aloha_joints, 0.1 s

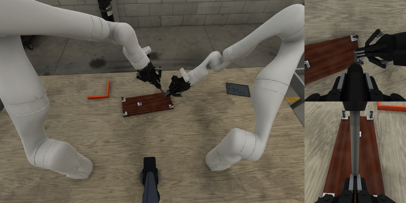R joints -26 53 -33 111 -37 40 135, 440 -131 79, -13 75 -65, 99 17 0, 2. L joints 14 26 -31 100 -4 38 -33, 426 -43 220, 7 -41 -91, -9 -91 41, 28. Camera -90 -4 813, 55 -3 -84, -5 -100 0
[0.238, 0.453, -0.541, 1.753, -0.074, 0.656, -0.571, 0.33, -0.461, 0.930, -0.572, 1.933, -0.644, 0.691, 2.356, 0.02]

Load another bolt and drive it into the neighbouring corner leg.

[0.243, 0.452, -0.536, 1.751, -0.069, 0.659, -0.577, 0.00, -0.468, 0.937, -0.576, 1.933, -0.645, 0.693, 2.364, 0.19]
